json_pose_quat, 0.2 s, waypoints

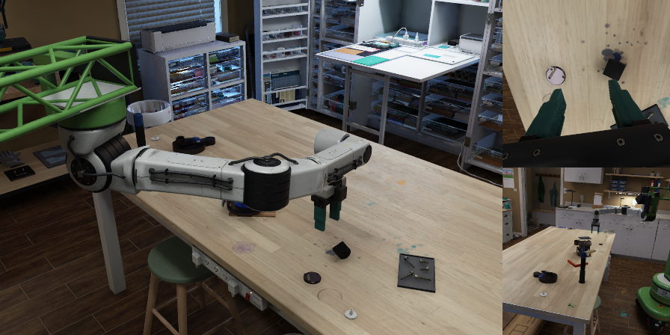R 761 -356 144, -1 0 -100, 99 -17 -1, 60. Base. Camera -349 -825 896, 76 48 -44, 53 -85 -2
{"arm": {"position": [0.761, -0.356, 0.144], "rotation": [0.003, -0.764, -0.645, 0.002], "gripper": 0.060}, "base": [0.000, 0.000, 0.000]}

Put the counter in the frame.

{"arm": {"position": [0.814, -0.379, 0.105], "rotation": [0.000, -0.858, -0.513, 0.001]}}
